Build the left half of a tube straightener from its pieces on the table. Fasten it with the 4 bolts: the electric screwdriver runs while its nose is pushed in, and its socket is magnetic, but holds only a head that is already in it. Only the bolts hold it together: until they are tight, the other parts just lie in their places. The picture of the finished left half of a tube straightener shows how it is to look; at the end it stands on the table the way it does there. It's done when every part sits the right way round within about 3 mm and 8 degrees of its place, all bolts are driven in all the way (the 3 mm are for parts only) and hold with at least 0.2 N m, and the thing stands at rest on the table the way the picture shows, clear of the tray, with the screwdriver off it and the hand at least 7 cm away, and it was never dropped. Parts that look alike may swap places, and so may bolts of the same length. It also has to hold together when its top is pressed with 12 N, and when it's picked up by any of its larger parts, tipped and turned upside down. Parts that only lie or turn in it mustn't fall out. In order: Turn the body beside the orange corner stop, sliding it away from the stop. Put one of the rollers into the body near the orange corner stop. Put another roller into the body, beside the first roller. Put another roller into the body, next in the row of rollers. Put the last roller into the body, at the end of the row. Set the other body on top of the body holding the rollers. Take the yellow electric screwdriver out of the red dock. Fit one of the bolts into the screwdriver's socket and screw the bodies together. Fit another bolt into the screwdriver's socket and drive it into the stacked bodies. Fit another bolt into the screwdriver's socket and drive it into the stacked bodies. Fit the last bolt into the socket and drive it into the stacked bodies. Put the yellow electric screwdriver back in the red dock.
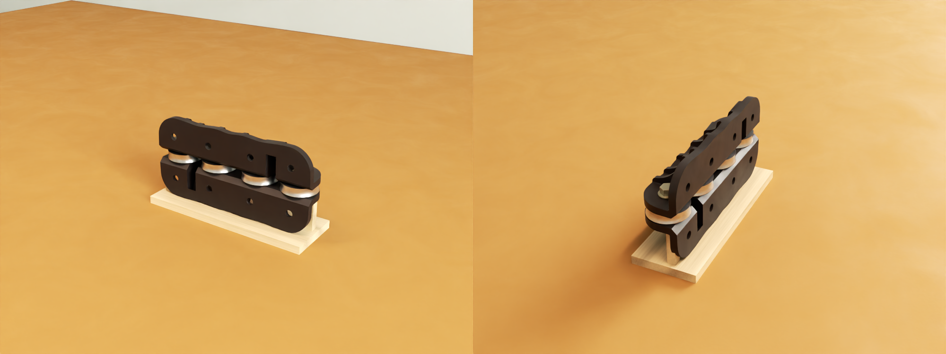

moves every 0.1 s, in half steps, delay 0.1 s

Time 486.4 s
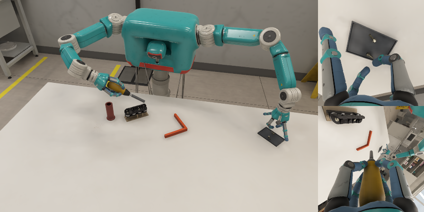C541 R457669468585553501551419471028t500481623i521500622m500523622r479500622e382644534 L655718456501600500402501478012t500513611i595500610m500487611r404500608e638621512

Ri466499476r534499477
Ri466499476r534499477
Ri466499476r534499477
Ri466499476r534499477
Ri466499476r534499477
Ri466499476r534499477
Ri466499476r534499477
Ri466499476r534499477 L500498500
Ri466499476r534499477 L500502500
Ri466499476r534499477 L500506500500502500500
Ri466499476r534499477 L499508502
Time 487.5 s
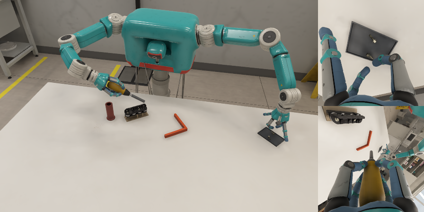C541 R457669468585553501551419471028t500481623i521500622m500523622r479500622e382644534 L655719456501600500402501479012t500513611i595500610m500487611r404500608e638621511

Ri466499476r534499477 L499508502
Ri466499476r534499477 L500506503
Ri466499476r534499477 L502506501
Ri466499476r534499477 L500506500
Ri466499476r534499477 L500508500
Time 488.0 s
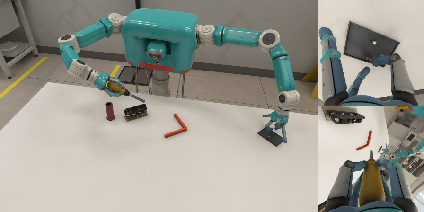C541 R457669468585553501551419471028t500481623i521500622m500523622r479500622e382644534 L655722456501600500402501479012t500513611i595500610m500487611r404500608e637623510

Ri466499476r534499477 L499508502
Ri466499476r534499477 L499506502
Ri466499476r534499477 L499506502
Ri466499476r534499477 L502506501
Ri466499476r534499477 L500506500
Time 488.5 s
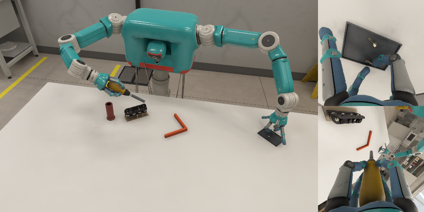C541 R457669468585553501551419471028t500481623i521500622m500523622r479500622e382644534 L655725455501600500402501479012t500513611i595500610m500487611r404500608e637624509

Ri466499476r534499477 L500506500
Ri466499476r534499477 L500506503
Ri466499476r534499477 L500502503
Ri466499476r534499477 L497498500
Ri466499476r534499477 L494496501
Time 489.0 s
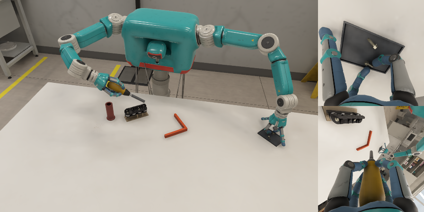C541 R457669468585553501551419471028t500481623i521500622m500523622r479500622e382644534 L654727455501600500402501479012t500513611i595500610m500487611r404500608e636626508

Ri466499476r534499477 L494496501
Ri466499476r534499477 L497498500
Ri466499476r534499477 L497498500
Ri466499476r534499477 L497498500
Ri466499476r534499477 L496498502
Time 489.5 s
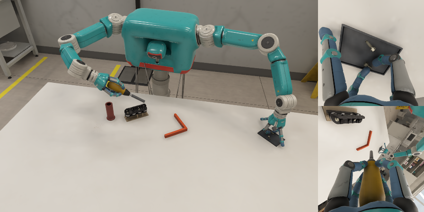C541 R457669468585553501551419471028t500481623i521500622m500523622r479500622e382644534 L653727455501600500402501479012t500513611i595500610m500487611r404500608e636626507

Ri466499476r534499477 L494498501500502500500
Ri466499476r534499477 L494498501
Ri466499476r534499477
Ri466499476r534499477 L496498502
Ri466499476r534499477 L496498502
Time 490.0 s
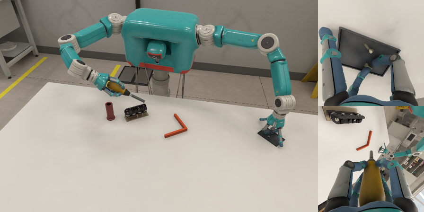C541 R457669468585553501551419471028t500481623i521500622m500523622r479500622e382644534 L652727455501600500402501480012t500513611i595500610m500487611r404500608e636626507

Ri466499476r534499477 L496500499
Ri466499476r534499477
Ri466499476r534499477 L502500501
Ri466499476r534499477 L503500503
Ri466499476r534499477 L500498503
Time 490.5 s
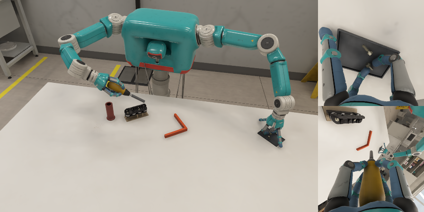C541 R456669468585553501551419471028t500481623i521500622m500523622r479500622e382644534 L651728454501600500402501480012t500513611i595500610m500488610r404500608e635626507

Ri466499476r534499477 Lm500499501
Ri466499476r534499477
Ri466499476r534499477
Ri466499476r534499477
Ri466499476r534499477 Lm500499501
Ri466499476r534499477
Ri466499476r534499477 Lm500498501
Ri466499476r534499477 L503498503
Ri466499476r534499477 L505500504t500499500m500500501
Ri466499476r534499477 Lt500495500m500504501
Ri466499476r534499477 Lm500504501
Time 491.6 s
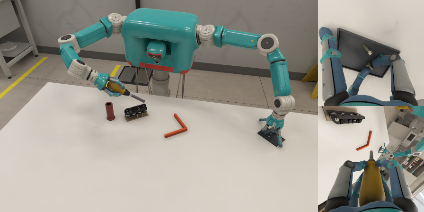C541 R456669468585553501551419471028t500481623i521500622m500523622r479500622e382644534 L652728455501600500402501480011t500512611i595500610m500488610r404500608e636626507

Ri466499476r534499477 Lt500495500m500504500
Ri466499476r534499477 Lt500495500m500504500
Ri466499476r534499477 Lt500495500m500505500
Ri466499476r534499477 Lt500499499i501500499m500503498
Ri466499476r534499477 Lt500497496i499500501m500507494r503500502
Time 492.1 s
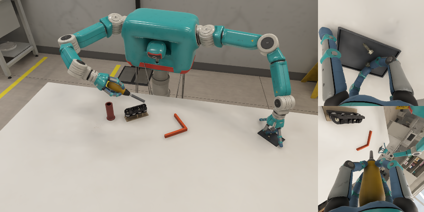C541 R456669468585553501551419471028t500481623i521500622m500523622r479500622e382644534 L652728455501600500402501480000t500506612i595500610m500492612r404500608e636626507

R502496501i466499476r534499477 Lt500495494i496500503m500511490r506500505
Ri466499476r534499477 L499496502i494500505m500510492
Ri466499476r534499477 L499492502t500494496i494500505m500510493r505500504
Ri466499476r534499477 L499484502i495500504r505500504
Ri466499476r534499477 L500476500i495500503r505500504
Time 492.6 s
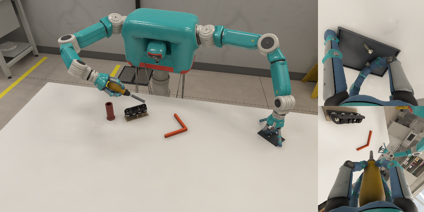C541 R457669468585553501551419471028t500481623i521500622m500523622r479500622e382644534 L652728455501600500402501480000t500506610i589500614m500494610r410500614e636626507

Ri466499476r534499477 L502474501r506500504
Ri466499476r534499477 L502474501i498500501
Ri466499476r534499477 L502480501i495500503r503500502
Ri466499476r534499477 Li494500503r503500502
Ri466499476r534499477 Lr503500502
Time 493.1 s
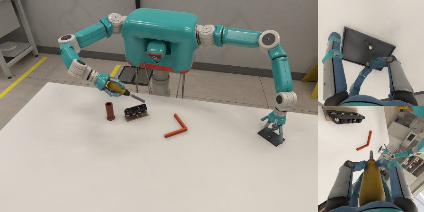C541 R457669468585553501551419471028t500481623i521500622m500523622r479500622e382644534 L652723455501600500402501480000t500506610i583500618m500494610r416500618e637623509

Ri466499476r534499477 Li496500502r502500501
Ri466499476r534499477 L499496502i496500502
Ri466499476r534499477
Ri466499476r534499477 Lr501500501
Ri466499476r534499477 Lr502500501
Ri466499476r534499477 Lr501500501
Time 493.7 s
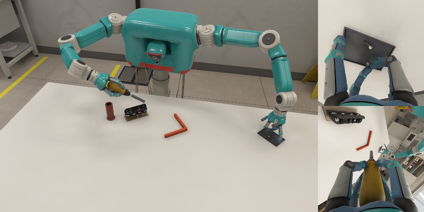C541 R457669468585553501551419471028t500481623i521500622m500523622r479500622e382644534 L652723455501600500402501480000t500506610i576500622m500494610r418500619e637623509

Ri466499476r534499477 Li499500500r499500499
Ri466499476r534499477 Lr499500499
Ri466499476r534499477 Lr497500498
Ri466499476r534499477
Ri466499476r534499477
Ri466499476r534499477
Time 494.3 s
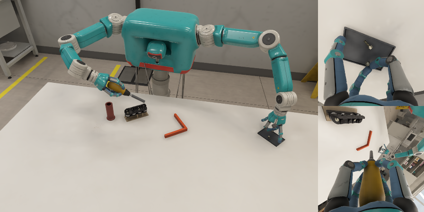C541 R457669468585553501551419471028t500481623i521500622m500523622r479500622e382644534 L652722455501600500402501480000t500506610i575500622m500494610r419500620e637623509

Ri466499476r534499477
Ri466499476r534499477
Ri466499475r534499477
Ri466499475r534499477
Ri466499476r534499477
Ri466499476r534499477
Ri466499476r534499477
Ri466499476r534499477
Ri466499476r534499477
Ri466499476r534499477
Ri466499476r534499477
Ri466499476r534499477
Ri466499476r534499477
Ri466499476r534499477
Ri466499476r534499477
Ri466499476r534499477
Ri466499476r534499477
Ri466499476r534499477
Ri466499476r534499477
Ri466499476r534499477
Ri466499476r534499477
Ri466499476r534499477
Ri466499476r534499477
Ri466499476r534499477
Ri466499476r534499477
Ri466499476r534499477
Ri466499476r534499477
Ri466499476r534499477
Ri466499476r534499477
Ri466499476r534499477
Ri466499476r534499477
Ri466499476r534499477
Ri466499476r534499477
Ri466499476r534499477 L499488502t500496497m500508494
Ri466499476r534499477 L497468500t500497498m500507495
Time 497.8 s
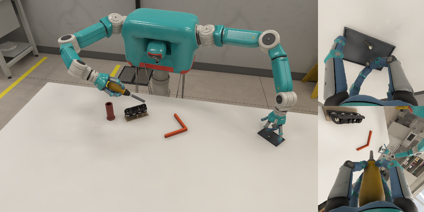C541 R457669468585553501551419471028t500481623i521500622m500523622r479500622e382644534 L652722455501600500402501480000t500506610i575500622m500494610r417500619e637623509

Ri466499476r534499477 L482454500500510500500t500498498m500505496
Ri466499476r534499477 L448454504500526500500t500498499m500505497
Ri466499476r534499477 L418460503500540500500i502500499m500504497r498500498
Ri466499476r534499477 L405466502500546500500t500499499i503500499r497500498
Ri466499476r534499477 L401472504500548500500i504500498m500503497r496500497
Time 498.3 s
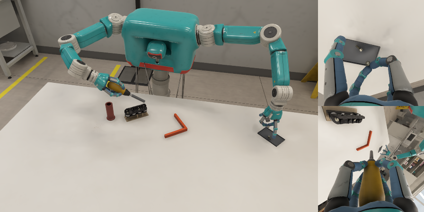C541 R457669468585553501551419471028t500481623i521500622m500523622r479500622e382644534 L641713455501600500400501497000t500506610i575500622m500493610r417500619e638618514

Ri466499476r534499477 L398476502500550500500i504500498
Ri466499476r534499477 L398476502502550501500i504500498m500503498r495500497
Ri466499476r534499477 L399476503502550501500i504500498
Ri466499476r534499477 L399476503500550500500t500499500r495500496e483490476
Ri466499476r534499477 L398474502499550502500i502500499
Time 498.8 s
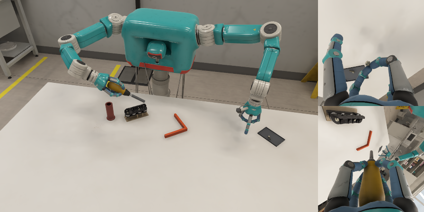C541 R457669468585553501551419471028t500481623i521500622m500523622r479500622e382644534 L614707455501600500409501542000t500506610i581500619m500493610r415500618e637616513

Ri466499476r534499477 L398474502502550501500i502500499r496500497
Ri466499476r534499477 L401476504502548501500
Ri466499476r534499477 L401476504500548500500t500498499
Ri466499476r534499477 L399476503499550502500e460490454
Ri466499476r534499477 L401476501499550502500i501500499
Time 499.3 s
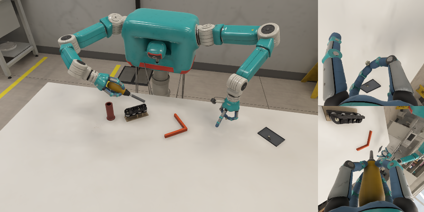C541 R457669468585553501551419471028t500481623i521500622m500523622r479500622e382644534 L587702456501600500438501578000t500506610i583500618m500493610r413500616e630614503

Ri466499476r534499477 L401476501500550500500
Ri466499476r534499477 L399476503500550500500
Ri466499476m499465477r534499477 L399476503502548501500
Ri466499476m499465477r534499477 L399474503502548501500e434492454
Ri466499476m499465477r534499477 L399474503500550500500
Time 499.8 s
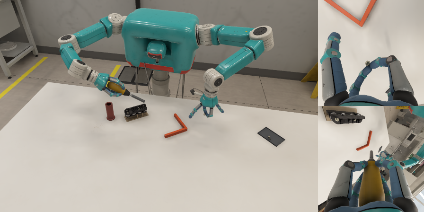C541 R457669468585553501551419471028t500481623i521500622m500523622r479500622e382644534 L559696456500600500480500598000t500506610i584500617m500493610r413500616e616612490

Ri466499476m499465477r534499477 L399474503499550502500
Ri466499476m499465477r534499477 L399476503499548502500
Ri466499476m499465477r534499477 L402476503499548502500
Ri466499476m499465477r534499477 L401476504500550503500e420496471
Ri466499476m499465477r534499477 L402480505504548511500
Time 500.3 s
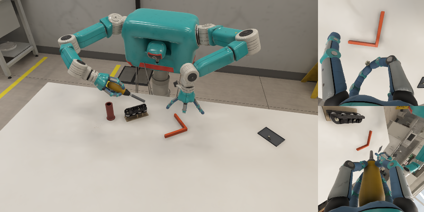C541 R457669468585553501551419471028t500481623i521500622m500523622r479500622e382644534 L532690456499600499526501597000t500506610i584500617m500493610r413500616e596611479

Ri466499476m499465477r534499477 L408486508513542526500
Ri466499476m499465477r534499477 L424496510522532539500
Ri466499476m499465477r534499477 L446502510529520547500
Ri466499476m499465477r534499477 L464508512533510551500
Ri466499476m499465477r534499477 L476510514535504552500
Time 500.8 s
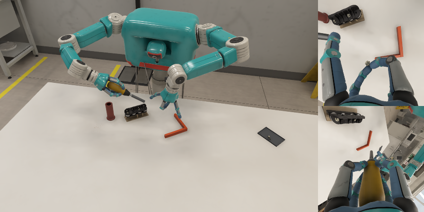C541 R457669468585553501551419471028t500481623i521500622m500523622r479500622e382644534 L509688459475595517557500582000t500506610i584500617m500493610r412500616e588619475

Ri466499476m499465477r534499477 L480514515537500553500
Ri466499476m499465477r534499477 L480518515537500553500
Ri466499476m499465477r534499477 L478520518533500548500e517610514
Ri466499476m499465477r534499477 L473522524528500541500e503618518
Ri466499476m499465477r534499477 L471524526520500529500e494608521
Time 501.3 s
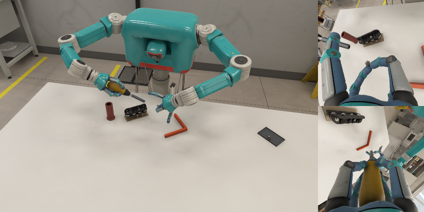C541 R457669468585553501551419471028t500481623i521500622m500523622r479500622e382644534 L501692463435560546558500581000t500506610i584500617m500493610r412500616e596650478

Ri466499476m499465477r534499477 L475518521509500515500e487574515
Ri466499476m499465477r534499477 L482510516502500504500
Ri466499476m499465477r534499477
Ri466499476m499465477r534499477
Ri466499476m499465477r534499477
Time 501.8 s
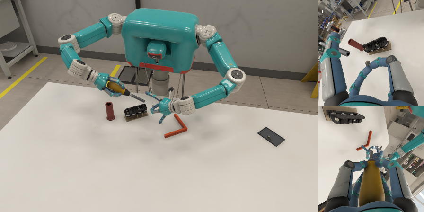C541 R457669468585553501551419471028t500481623i521500622m500523622r479500622e382644534 L496696467429550550558501581000t500506610i584500617m500493610r412500616e594660480

Ri466499476m499465477r534499477
Ri466499476m499465477r534499477
Ri466499476m499465477r534499477
Ri466499476m499465477r534499477
Ri466499476m499465477r534499477
Ri466499476m499465477r534499477
Ri466499476m499465477r534499477
Ri466499476m499465477r534499477
Ri466499476m499465477r534499477 L500498503
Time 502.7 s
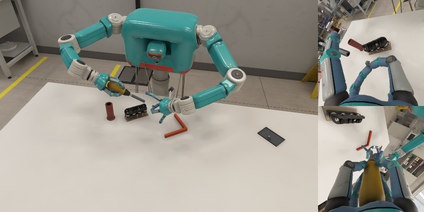C541 R457669468585553501551419471028t500481623i521500622m500523622r479500622e382644534 L496696467429550550558501581000t500506610i584500617m500493610r412500616e594660480

Ri466499476m499465477r534499477
Ri466499476m499465477r534499477
Ri466499476m499465477r534499477
Ri466499476m499465477r534499477
Ri466499476m499465477r534499477
Ri466499476m499465477r534499477
Ri466499476m499465477r534499477
Ri466499476m499465477r534499477
Ri466499476m499465477r534499477
Ri466499476m499465477r534499477
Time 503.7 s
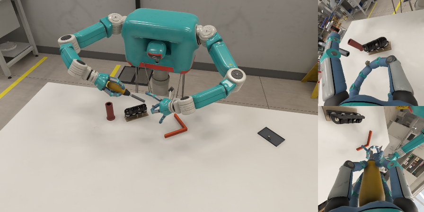C541 R457669468585553501551419471028t500481623i521500622m500523622r479500622e382644534 L496696467429550550558501581000t500506610i584500617m500493610r412500616e594660480

Ri466499476m499465477r534499477
Ri466499476m499465477r534499477
Rt500526483i466499476m499465477r534499477
Ri466499476m499465477r534499477
Ri466499476m499465477r534499477
Ri466499477m499465477r534499477
Ri466499477m499465477r534499477
Rt500526484i466499477m499465477r534499477
Ri466499477m499465477r534499477
Ri466499477m499465477r534499477
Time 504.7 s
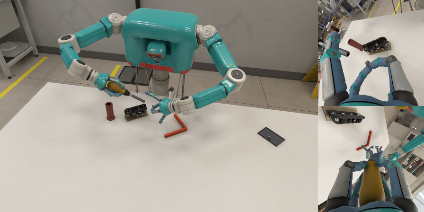C541 R457669468585553501551419471028t500481623i521500622m500523622r479500622e382644534 L496696467429550550558501581000t500506610i584500617m500493610r412500616e594660480

Ri466499477m499465477r534499477
Ri466499477m499465477r534499477
Ri466499477m499465477r534499477
Ri466499477m499465477r534499477
Ri466499477m499465477r534499477
Ri466499477m499465477r534499477
Ri466499477m499465477r534499477
Ri466499477m499465477r534499477
Ri466499477m499465477r534499477
Ri466499477m499465477r534499477
